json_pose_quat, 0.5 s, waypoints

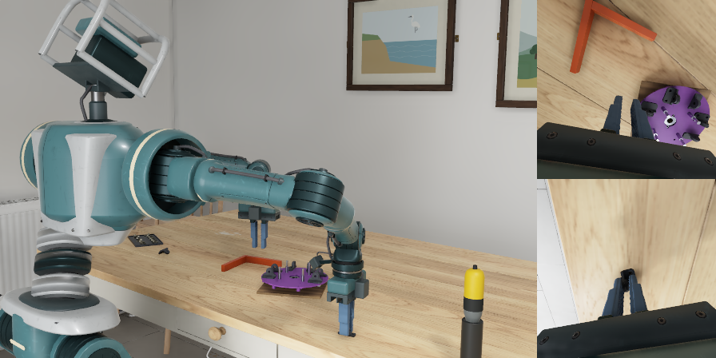R 364 -420 18, 0 0 -100, 97 24 0, 10. L 552 24 97, 0 0 -100, 40 -92 0, 15. Base. Camera -727 -1207 543, 72 68 -14, 68 -73 0
{"right": {"position": [0.364, -0.420, 0.018], "rotation": [0.000, -0.618, -0.786, -0.002], "gripper": 0.010}, "left": {"position": [0.552, 0.024, 0.097], "rotation": [0.000, -0.979, -0.206, -0.001], "gripper": 0.015}, "base": [0.000, 0.000, 0.000]}

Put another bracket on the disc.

{"right": {"position": [0.363, -0.420, 0.027], "rotation": [0.000, -0.618, -0.787, -0.003], "gripper": 0.000}, "left": {"position": [0.552, 0.028, 0.096], "rotation": [0.000, -0.974, -0.227, -0.001], "gripper": 0.054}}
